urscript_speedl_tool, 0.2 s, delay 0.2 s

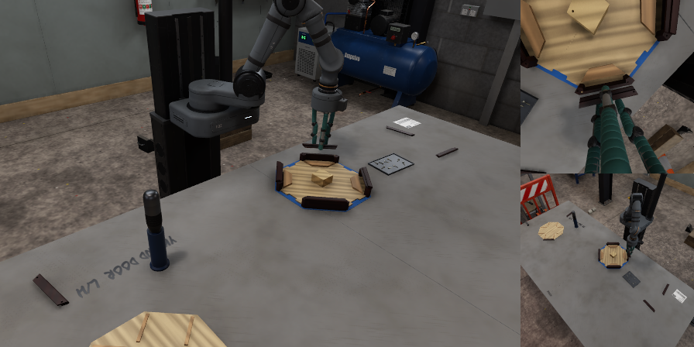R 243 644 1285, -1 100 0, -88 0 -47, 32. Base. Camera 715, 2 52 85, 100 -4 0

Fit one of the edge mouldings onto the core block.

speedl(in_tool([0.002, 0.000, 0.003, 0.00, 0.00, 0.00]), a=5)
rq_move(209)
set_base([0.000, 0.000, 0.00])
